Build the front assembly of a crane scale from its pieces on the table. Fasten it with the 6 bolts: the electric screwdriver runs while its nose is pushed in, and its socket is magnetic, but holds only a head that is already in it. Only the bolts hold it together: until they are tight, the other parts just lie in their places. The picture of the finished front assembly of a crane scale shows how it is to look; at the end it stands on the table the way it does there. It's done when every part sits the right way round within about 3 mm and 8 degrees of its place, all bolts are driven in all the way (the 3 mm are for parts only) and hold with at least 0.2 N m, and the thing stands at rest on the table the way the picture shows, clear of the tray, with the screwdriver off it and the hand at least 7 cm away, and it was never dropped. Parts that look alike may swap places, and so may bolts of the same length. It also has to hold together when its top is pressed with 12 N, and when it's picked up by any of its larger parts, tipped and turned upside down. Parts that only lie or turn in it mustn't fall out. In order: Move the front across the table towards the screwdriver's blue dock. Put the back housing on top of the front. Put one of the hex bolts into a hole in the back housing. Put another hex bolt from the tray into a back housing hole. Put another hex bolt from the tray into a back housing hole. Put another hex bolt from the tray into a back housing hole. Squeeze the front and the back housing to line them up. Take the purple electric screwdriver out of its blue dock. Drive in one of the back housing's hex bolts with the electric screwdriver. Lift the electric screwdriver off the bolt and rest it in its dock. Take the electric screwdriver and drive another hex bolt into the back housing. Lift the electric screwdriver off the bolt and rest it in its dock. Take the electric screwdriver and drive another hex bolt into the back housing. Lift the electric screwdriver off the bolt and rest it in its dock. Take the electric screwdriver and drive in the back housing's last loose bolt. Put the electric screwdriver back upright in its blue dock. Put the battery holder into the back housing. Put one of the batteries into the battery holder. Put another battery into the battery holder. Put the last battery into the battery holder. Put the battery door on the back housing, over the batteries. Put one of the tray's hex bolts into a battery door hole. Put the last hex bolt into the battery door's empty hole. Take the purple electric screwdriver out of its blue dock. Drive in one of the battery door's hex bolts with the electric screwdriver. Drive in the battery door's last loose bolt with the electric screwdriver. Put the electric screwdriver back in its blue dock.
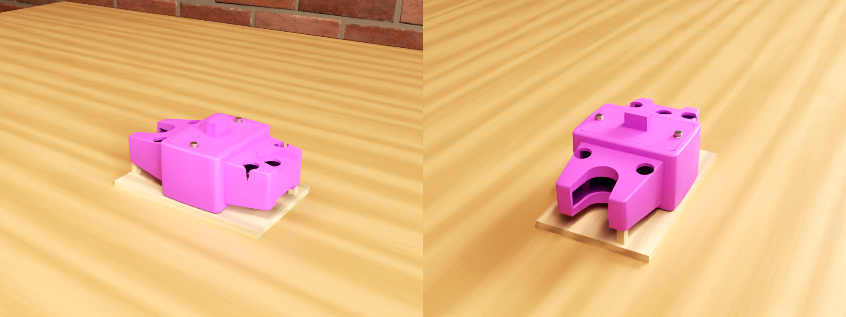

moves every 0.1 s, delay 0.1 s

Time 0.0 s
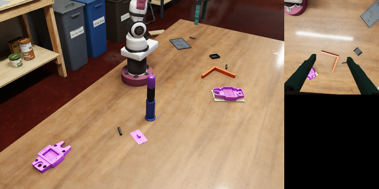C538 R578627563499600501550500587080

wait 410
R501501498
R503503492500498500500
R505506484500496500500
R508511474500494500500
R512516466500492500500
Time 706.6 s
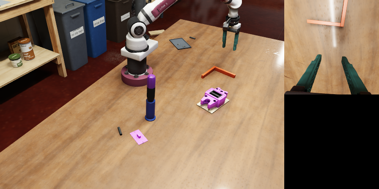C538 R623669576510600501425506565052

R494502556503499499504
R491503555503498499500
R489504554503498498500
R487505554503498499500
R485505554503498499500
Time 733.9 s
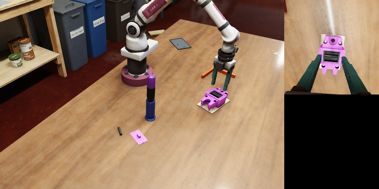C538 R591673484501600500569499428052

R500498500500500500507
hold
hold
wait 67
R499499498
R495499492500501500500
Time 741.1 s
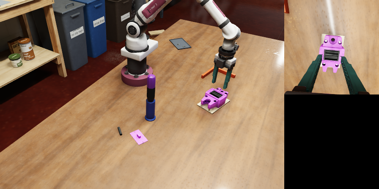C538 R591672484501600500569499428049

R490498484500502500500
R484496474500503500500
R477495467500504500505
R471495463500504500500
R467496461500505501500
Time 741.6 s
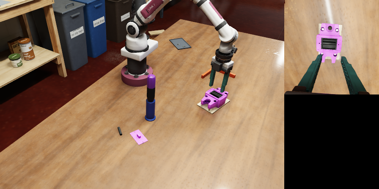C538 R584671473502600500566499425049

R464496462500505501500
R462497464499505501500
R459498466499505501500
R458499467499505501500
R456499469499505501500
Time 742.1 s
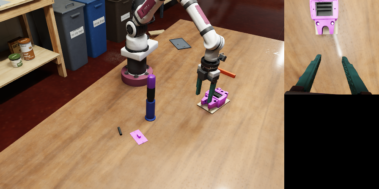C538 R564669454502600501559500419054

R454500471499505501500
R453501474499505501500
R452503477500505501500
R451504480500506501500
R450504482499506501500
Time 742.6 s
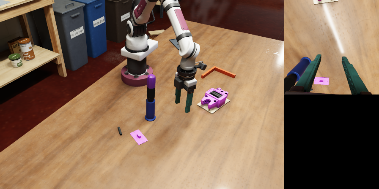C538 R539669440502600501552500414054

R449505485499505501500
R448506487500505501500
R447507490500505501500
R447507493500505502500
R448508496500505502500
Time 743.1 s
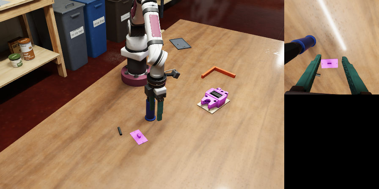C538 R512672433503600501543499410054

R448510499499505501500
R447511503499505501500
R452514505500505502500
R463521504500504502500
R476526503500503501500
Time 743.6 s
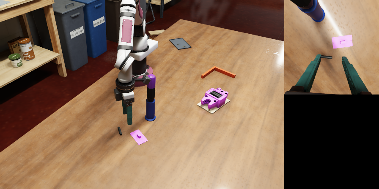C538 R485677433502600500535499406054

R488523502
R496515501
R499507501
hold
hold
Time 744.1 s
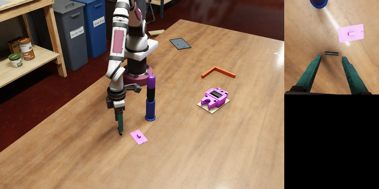C538 R478687434502600500532500405054

hold
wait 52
R500504500
R500509500
R500513500
R500515500
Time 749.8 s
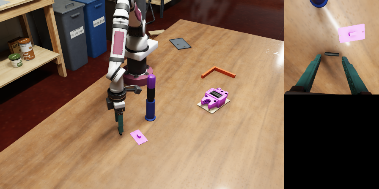C538 R478689434501600500532500405054

R500513500
R500509500
R500505500500499500500
R500502500
hold
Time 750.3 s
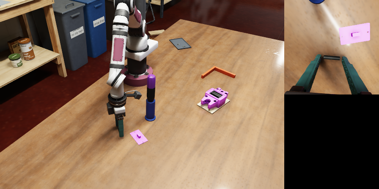C538 R478694434501600500533500405054

R500500500500500500480
hold
hold
hold
hold
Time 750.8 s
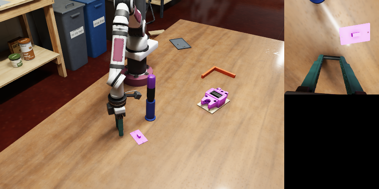C538 R478694434501600500533500406041

hold
R500500500500500500490
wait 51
R500498500
R501491500
R506484499
R517477498501499500500
R529475497501497500500
R540479497501496499500
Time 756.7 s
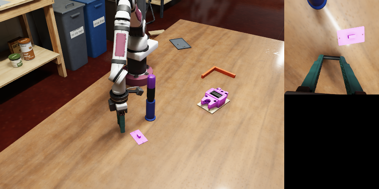C538 R481688434501600500533500406041

R548484498502495499500
R551486499502495499500
R551487502502495499500
R551487505502495498500
R552488508502495498500
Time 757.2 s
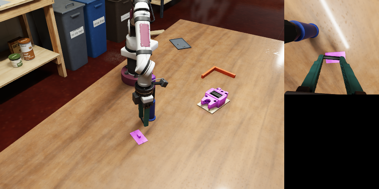C538 R506679433500600503541502409041

R552489510502494499500
R552491513502494499500
R551492515502495499500
R550493519502495500500
R549493522502495500500
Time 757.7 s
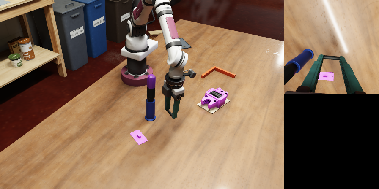C538 R533673438500600506550505414041

R548494524502495500500
R546496526502495500500
R544497529501495500500
R543497532501495500500
R541498533502494500500
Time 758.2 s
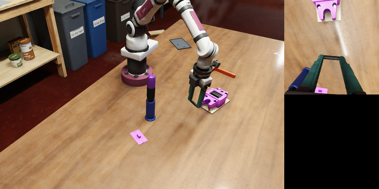C538 R558670451497600507558508419041

R540499536502494500500
R539500539502495500500
R536502541502495501500
R532507539502495501500
R524515532501496500500
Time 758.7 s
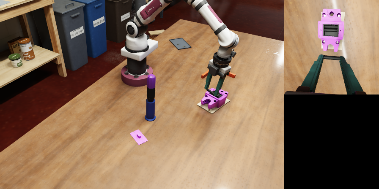C538 R579670470494599509565510425041

R515521522501498500500
R507521511
R503515504
R501508501
hold
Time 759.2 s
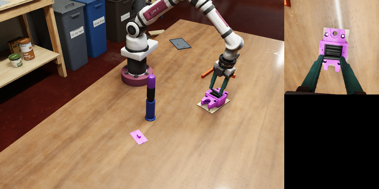C538 R586679480493599510568512428041

hold
hold
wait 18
R500504500
R500507500
R500507500
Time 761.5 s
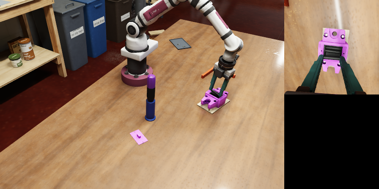C538 R586680480493599510568512428041

R500504500
R499503501
hold
R501501499
hold
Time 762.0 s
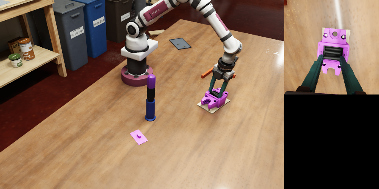C538 R586682480493599510568512428041

R501500499499499499500
R501500499498499498500
R500501499497500497500
R500502500496500496500
R500503500495500495500
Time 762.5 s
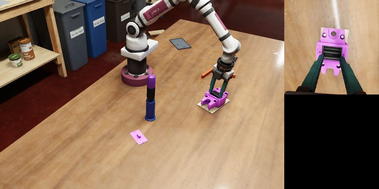C538 R587683479496600506569507428041

R500503500495500496500
R500502501497500498500
hold
R499500500
hold
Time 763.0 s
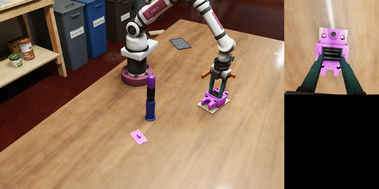C538 R587683480501600500569500428041

hold
hold
R500500500500500500514
R500500500500500500508
hold
hold
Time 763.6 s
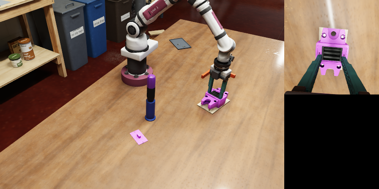C538 R587683480501600501569500428049

R500499500
R500494500
R500489500
R500482500
R500477500
